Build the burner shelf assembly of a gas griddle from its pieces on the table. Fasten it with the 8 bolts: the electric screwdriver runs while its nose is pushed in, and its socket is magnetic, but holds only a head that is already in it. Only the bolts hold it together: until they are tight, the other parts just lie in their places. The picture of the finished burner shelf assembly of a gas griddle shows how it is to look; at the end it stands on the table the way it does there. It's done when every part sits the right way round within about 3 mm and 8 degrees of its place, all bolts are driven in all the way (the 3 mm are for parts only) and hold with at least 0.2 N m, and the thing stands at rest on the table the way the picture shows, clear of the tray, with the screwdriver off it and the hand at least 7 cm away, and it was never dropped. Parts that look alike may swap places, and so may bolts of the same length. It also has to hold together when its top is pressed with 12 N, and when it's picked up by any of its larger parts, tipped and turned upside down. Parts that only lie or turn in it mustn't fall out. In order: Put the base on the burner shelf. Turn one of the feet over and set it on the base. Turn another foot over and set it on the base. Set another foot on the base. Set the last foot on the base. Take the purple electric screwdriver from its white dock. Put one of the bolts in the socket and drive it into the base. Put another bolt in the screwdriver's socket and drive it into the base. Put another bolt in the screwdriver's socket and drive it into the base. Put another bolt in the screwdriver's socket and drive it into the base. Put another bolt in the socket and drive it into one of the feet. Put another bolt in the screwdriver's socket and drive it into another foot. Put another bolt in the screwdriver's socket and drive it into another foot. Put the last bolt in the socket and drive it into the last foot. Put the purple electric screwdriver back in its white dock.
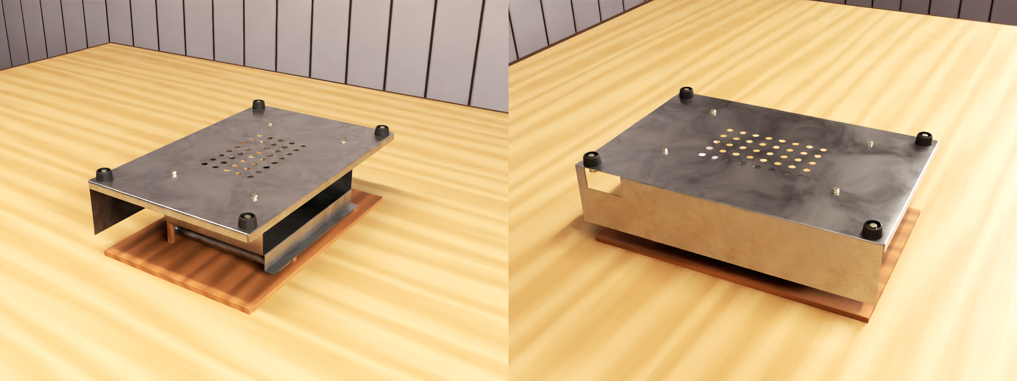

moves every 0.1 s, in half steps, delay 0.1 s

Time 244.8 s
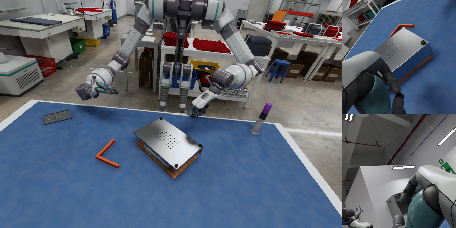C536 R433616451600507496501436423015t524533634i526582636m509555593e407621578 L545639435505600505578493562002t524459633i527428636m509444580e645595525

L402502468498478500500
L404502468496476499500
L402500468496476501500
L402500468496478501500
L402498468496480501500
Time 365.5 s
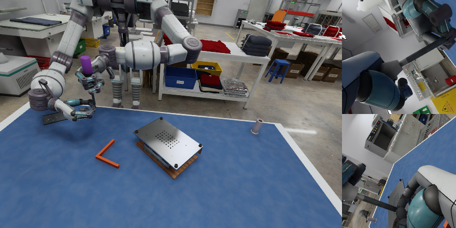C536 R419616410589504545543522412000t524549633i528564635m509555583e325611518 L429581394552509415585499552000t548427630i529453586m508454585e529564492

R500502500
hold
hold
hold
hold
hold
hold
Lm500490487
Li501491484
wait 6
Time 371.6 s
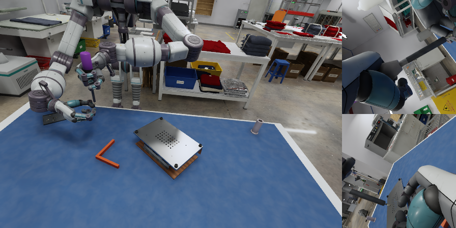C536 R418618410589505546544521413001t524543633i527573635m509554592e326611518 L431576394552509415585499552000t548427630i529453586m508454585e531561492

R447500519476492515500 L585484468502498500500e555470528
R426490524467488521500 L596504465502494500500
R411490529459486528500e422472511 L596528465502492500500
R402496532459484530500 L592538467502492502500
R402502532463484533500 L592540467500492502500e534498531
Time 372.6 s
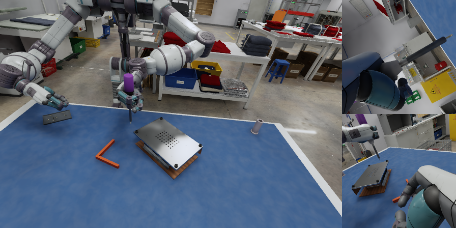C536 R375625424559568543559500419001t524543633i527573635m509554592e293600527 L478589377563510423578499563000t548427630i529453586m508454585e549557507

R415536532475488535500 L590542467500492500500
R416540532475488533500e441470544 L591544469502490500500e510502514
R418542533473488532500 L591542469502490502500
R418546535473490530500 L591540469502492502500
R420552535473490530500 L589546471502492502500
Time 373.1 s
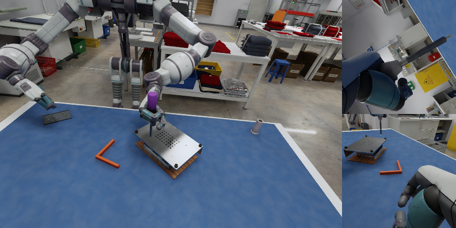C536 R351636432531591527567499426001t524543633i527573635m509554592e277593539 L503600369569509428572499569000t548427630i529453586m508454585e552558511

R420556533474490529500 L585544472502494500500e499506504
R425552530474490527500 L573538472502496502500
R431552528476492525500 L558532478502498502500
R442548526481492521500 L540532486
R454536522484494516500 L530522490m501489487
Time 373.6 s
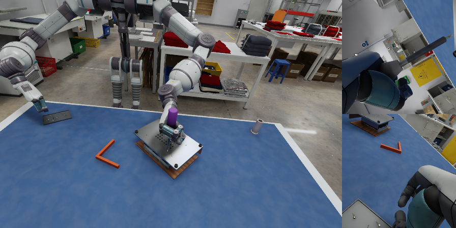C536 R331651439507600507573500432001t524543633i527573635m509554592e267588554 L522611362572509431569498572000t548427630i529453586m508454585e552561512

R468522513488496510500 L521510493
R485512508495498505500
L502502500
hold
hold
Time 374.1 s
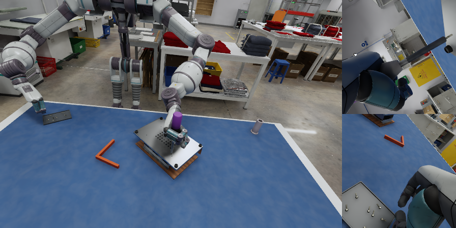C536 R325654441500600500575500434001t524543633i527573635m509554592e264587560 L526613361572509431569499572000t548427630i529453586m508454585e551563513

hold
hold
hold
Lm500489487
hold
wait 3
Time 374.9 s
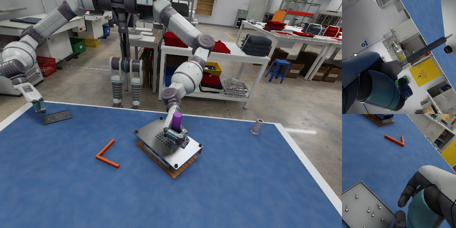C536 R325655441500600500575500434001t524543633i527573635m509554592e264587560 L526613361572509431569499572000t548427630i529453586m508454585e551563513

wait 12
Lm500489487
hold
hold
hold
hold
hold
hold
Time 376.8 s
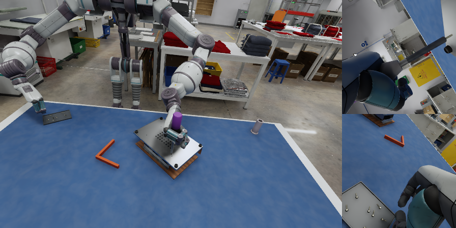C536 R325655441500600500575500434001t524543633i527573635m509554592e264587560 L526613361572509431569499572000t548427630i529453586m508454585e551563513

hold
hold
hold
hold
hold
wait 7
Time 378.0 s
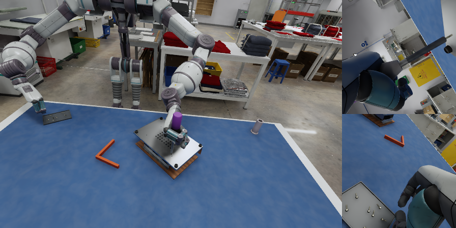C536 R325655441500600500575500434001t524543633i527573635m509554592e264587560 L526613361572509431569499572000t548427630i529453586m508454585e551563513

hold
hold
hold
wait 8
Li501491483
hold
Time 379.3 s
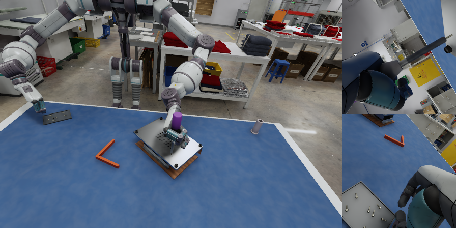C536 R325655441500600500575500434001t524543633i527573635m509554592e264587560 L526613361572509431569499572000t548427630i529453586m508454585e551563513

hold
Li501491484
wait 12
Li502491484
hold
hold
hold
hold
hold
L500500500
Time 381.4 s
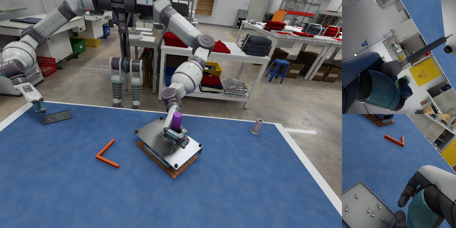C536 R325655441500600500575500434001t524543633i527573635m509554592e264587560 L526613361572509431569499572000t548427630i529453586m508454584e551563513

L502504498
L502506498
L500506500
R500500500 L500504500
Li501490484
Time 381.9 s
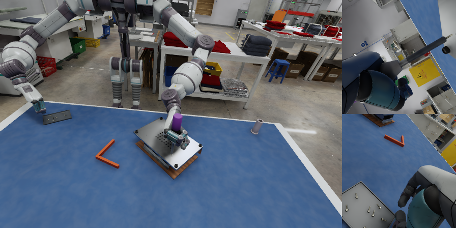C536 R325655441500600500575500434001t524543633i527573635m509554592e264587560 L526615361572509431569499572000t548427630i529453586m508454584e551563512

L500500500
hold
L500502502
hold
hold
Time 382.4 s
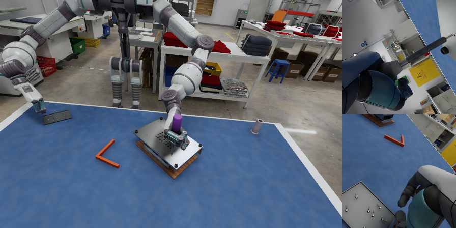C536 R325655441500600500575500434001t524543633i527573635m509554592e264587560 L526616361572509431569499572000t548427630i529453586m508454584e551564512

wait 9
Li501490485
hold
hold
hold
hold
hold
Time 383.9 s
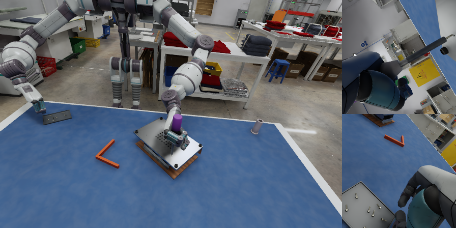C536 R325655441500600500575500434001t524543633i527573635m509554592e264587560 L526616361572509431569499572000t548427630i529453586m508454584e551564512

hold
Li502491484
hold
hold
hold
hold
hold
hold
L500500500e501494496
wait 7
Li501490485
hold
hold
hold
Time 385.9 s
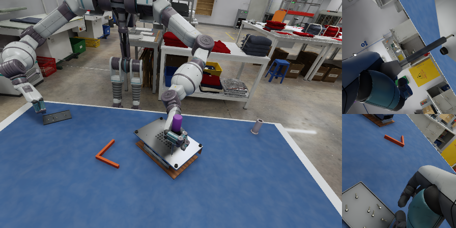C536 R325655441500600500575500434001t524543633i527573635m509554592e264587560 L526616361572509431569499572000t548426630i529453586m508454584e550563512

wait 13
L500500502
hold
hold
L500500500i502491484
hold
hold
hold
hold
hold
hold
hold
hold
hold
hold
Li501490484
hold
hold
hold
hold
hold
hold
hold
hold
Lm500489488
hold
L498496500
L500494500
hold
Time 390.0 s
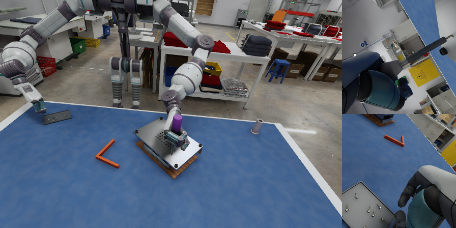C536 R325655441500600500575500434001t524543633i527573635m509554592e264587560 L526616361572510431569499572000t548426630i529453586m507454585e550563512

L504494501
L504496501
hold
hold
Lm501490487
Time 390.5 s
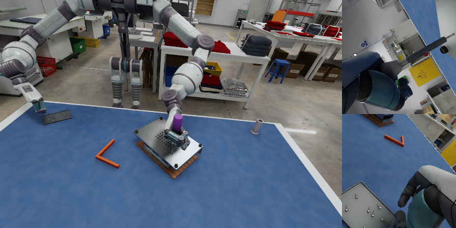C536 R325654441500600500575500434001t524543633i527573635m509554592e264587560 L527615361572509431569499572000t548426630i529453586m507454585e551563512

L500500500
L500502500
hold
L500502500
Li502491484
L500502502
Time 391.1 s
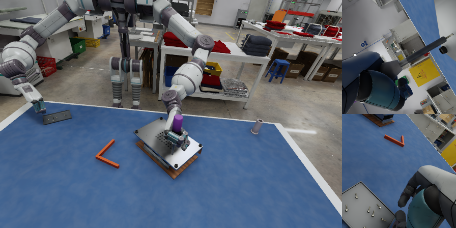C536 R325655441500600500575500434001t524543633i527573635m509554592e264587560 L527616360572509431569499572000t548426630i529453586m508454584e551563512

hold
hold
Lm500489487
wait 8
Li501490485
hold
hold
hold
hold
hold
Lm500489488
hold
hold
hold
hold
hold
L498500500m500490487
L498502500i501491484
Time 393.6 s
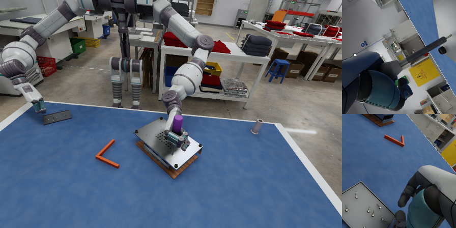C536 R325655441500600500575500434001t524543633i527573635m509554592e264587560 L527616361572509431569499572000t548426630i529453586m508454585e550564512

L500504500
hold
L500502500
hold
hold
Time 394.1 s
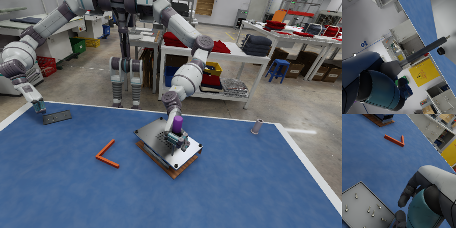C536 R325655441500600500575500434001t524543633i527573635m509554592e264587560 L527617360572509431569499572000t548426630i529453586m507454584e550564512

L500500500
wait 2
L502498502
hold
L500498502
hold
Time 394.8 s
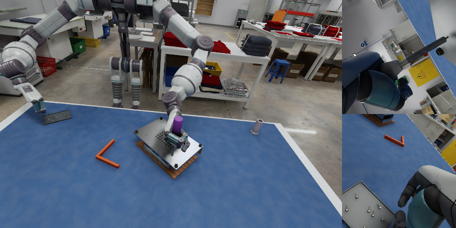C536 R325655441500600500575500434001t524543633i527573635m509554592e264587560 L527618360572510431569499572000t548426630i529453586m507454584e550564512

L498498500
L498498498i502491484
hold
L500498498
L502498500
